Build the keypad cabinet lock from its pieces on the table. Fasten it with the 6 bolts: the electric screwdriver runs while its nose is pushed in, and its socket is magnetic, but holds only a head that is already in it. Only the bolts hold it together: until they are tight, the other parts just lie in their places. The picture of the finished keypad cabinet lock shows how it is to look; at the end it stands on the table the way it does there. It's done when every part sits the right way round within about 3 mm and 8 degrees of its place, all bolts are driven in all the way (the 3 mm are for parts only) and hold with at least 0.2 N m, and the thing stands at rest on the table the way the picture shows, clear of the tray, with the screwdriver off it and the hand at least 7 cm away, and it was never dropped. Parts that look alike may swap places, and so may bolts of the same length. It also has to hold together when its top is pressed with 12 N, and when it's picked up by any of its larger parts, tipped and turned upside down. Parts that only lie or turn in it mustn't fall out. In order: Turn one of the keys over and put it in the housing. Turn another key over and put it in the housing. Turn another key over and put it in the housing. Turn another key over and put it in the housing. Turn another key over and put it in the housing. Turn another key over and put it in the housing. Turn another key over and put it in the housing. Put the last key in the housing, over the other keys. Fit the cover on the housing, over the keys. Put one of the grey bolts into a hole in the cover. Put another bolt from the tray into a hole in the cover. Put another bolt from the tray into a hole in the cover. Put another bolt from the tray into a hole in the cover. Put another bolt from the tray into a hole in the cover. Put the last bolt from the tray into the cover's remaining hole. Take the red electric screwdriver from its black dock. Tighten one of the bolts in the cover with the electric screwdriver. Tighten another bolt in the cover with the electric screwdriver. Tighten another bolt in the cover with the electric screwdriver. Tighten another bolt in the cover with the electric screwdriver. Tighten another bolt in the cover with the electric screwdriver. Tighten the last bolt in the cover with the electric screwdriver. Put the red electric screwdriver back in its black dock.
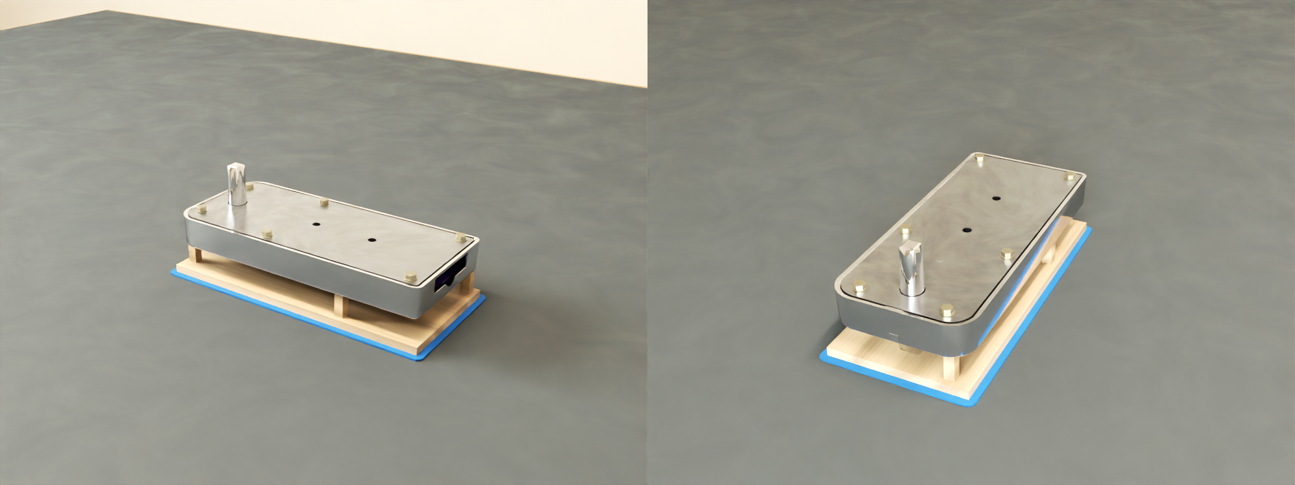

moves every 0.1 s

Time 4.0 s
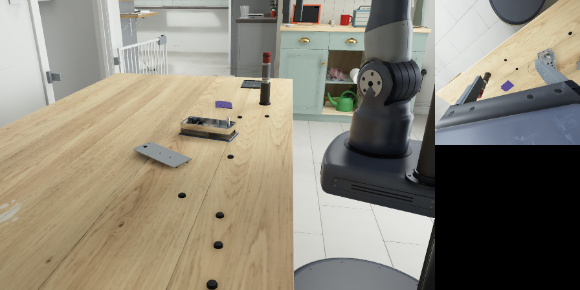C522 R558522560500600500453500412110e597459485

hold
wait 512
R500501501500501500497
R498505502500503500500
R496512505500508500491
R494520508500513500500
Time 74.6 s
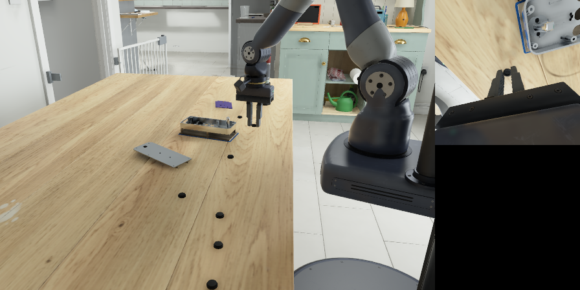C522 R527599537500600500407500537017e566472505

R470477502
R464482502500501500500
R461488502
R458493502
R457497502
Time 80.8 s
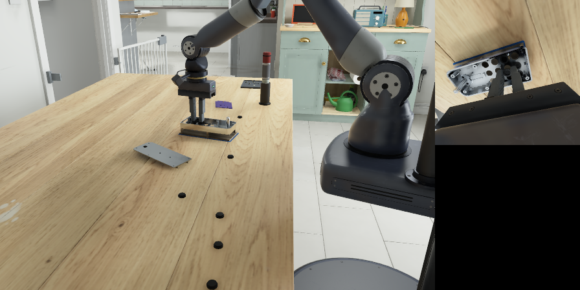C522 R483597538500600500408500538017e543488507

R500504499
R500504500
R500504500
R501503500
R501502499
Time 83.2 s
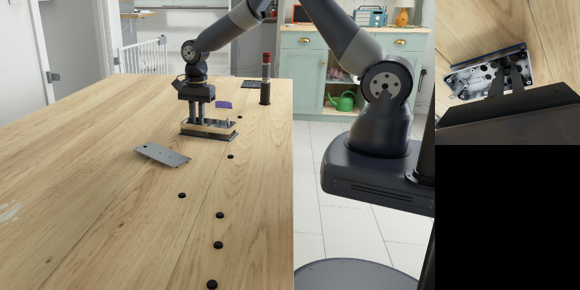C522 R482600538500600500408500538017e542489507

R501499500500499500505
hold
hold
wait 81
R501498500
R501496500
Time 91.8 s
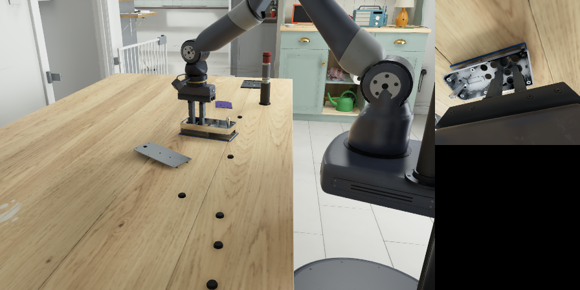C522 R483599538500600500407500537022e542489507

R501492500
R501489500
R504486503
R508485508500500500504
R515487514
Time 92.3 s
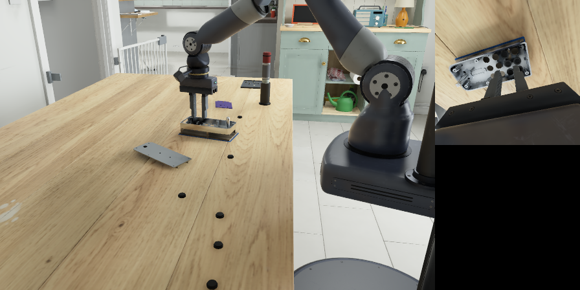C522 R485593541500600500407500537026e545486507

R520491520500500500504
R526494526
R531498530500500500503
R533499532
R533499532500500500504
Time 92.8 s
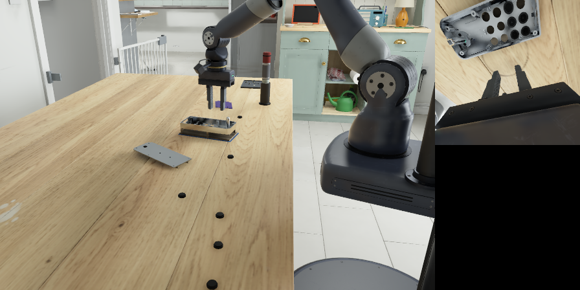C522 R500591556500600500407500537037e553483513

R533499531
R534500532
R532503530
R527507526501499500503
R521511520
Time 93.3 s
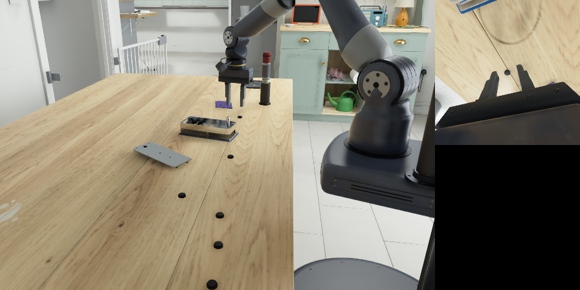C522 R515594572500600500407499537040e560483521

R515513514500500499500
R509511508
R504507503
R501504500
hold
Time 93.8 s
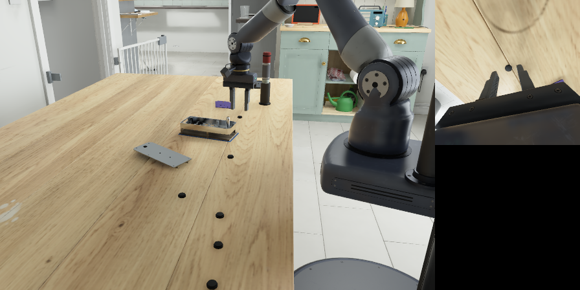C522 R518598575501600500407501537040e561486525

hold
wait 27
R501501499500500500497
R501505499
R500509500
R500510500500500501497
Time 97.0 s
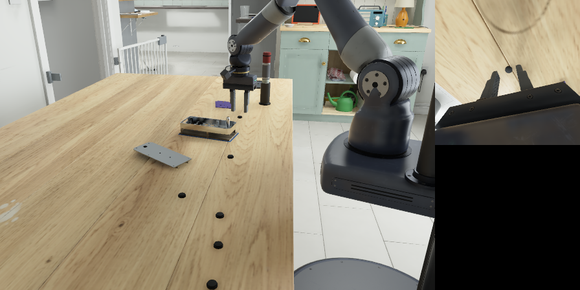C522 R518601575501600500407501537037e560487526

R500509499
R501508499500500500497
R501506500
R501505500501500500497
R501504500
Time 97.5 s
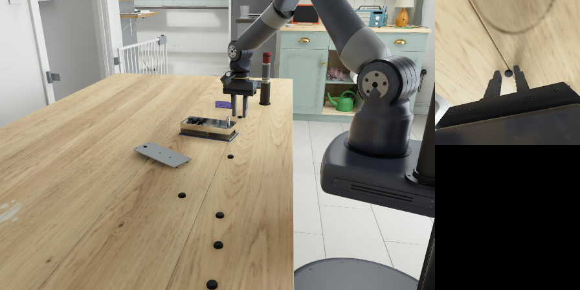C522 R518605575500600500407500537028e559489527

R500502499
R500501499
hold
R501501500
R501501500500500500503
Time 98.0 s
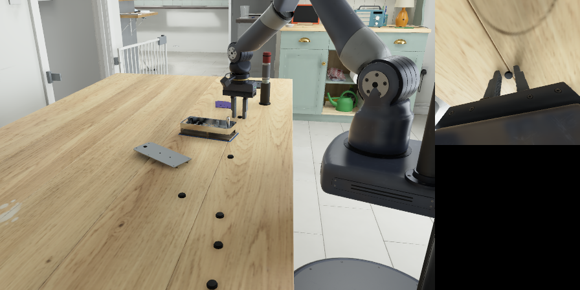C522 R518606575500600501407500537028e558489527

R501500500500500500497
R501500500500500500497
R501500500500500500497
hold
hold
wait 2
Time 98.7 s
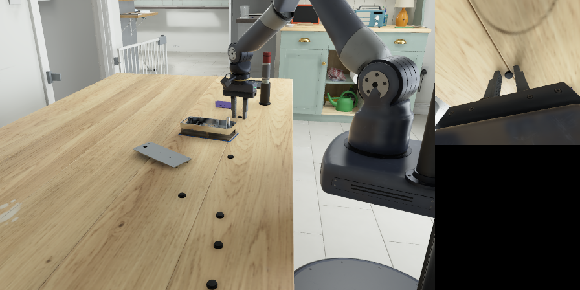C522 R518606575500600501407500537028e558489528

hold
R500500499500500500497
hold
R501500499500500500497
hold
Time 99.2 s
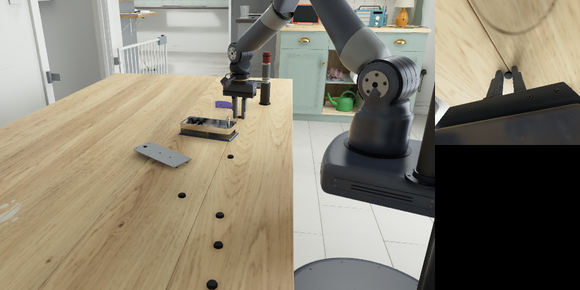C522 R518606575500600501407500537020e558489527

R501500500500500500497
hold
R501500500500500500497
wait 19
R501498499499500500500
R501496498
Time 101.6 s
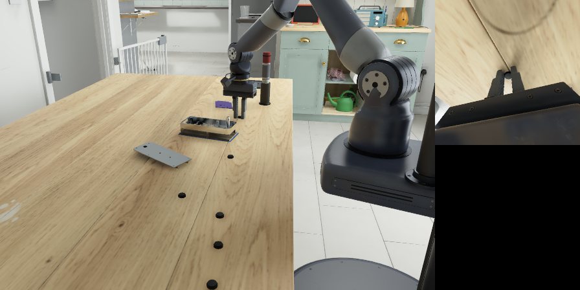C522 R519606574500600500407500537017e558489528

R501491495497500502500
R502486490493500503500
R503483485490500504500
R504482479486500506500
R506485474483500507500
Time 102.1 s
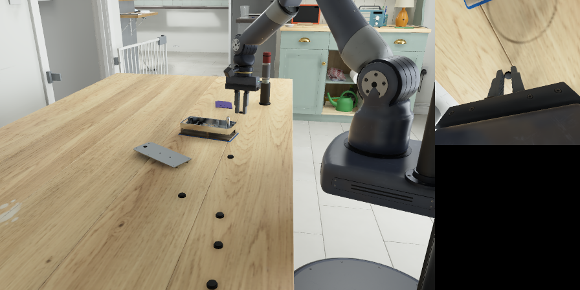C522 R520599568494599485407500537017e563486527

R506489471482499507500
R506494469483499507500
R506497468482500507500
R506498468482500507500
R506498467482500507500
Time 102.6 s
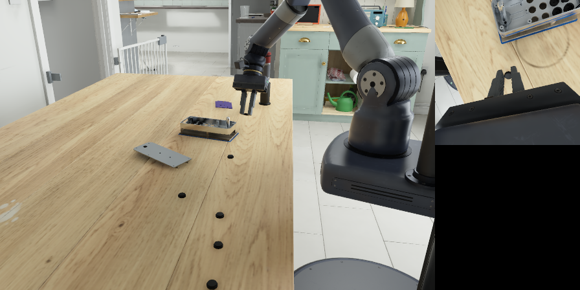C522 R523596551482587454407500536017e567485529

R507498468482500507500
R507498468482500507500
R506499468482500507500
R506502469482499507500
R506506473484499507500
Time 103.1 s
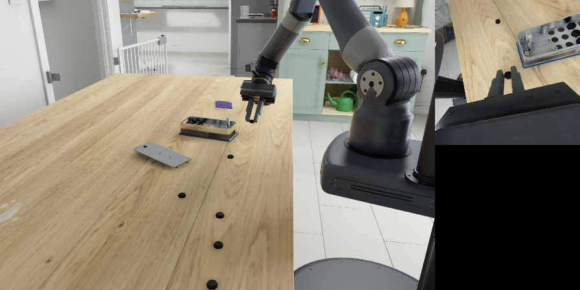C522 R526596534473564429407500536017e567489534

R505509478487500506500
R504511486490500504500
R503512493494500502500
R502510499497500501500
R503507503
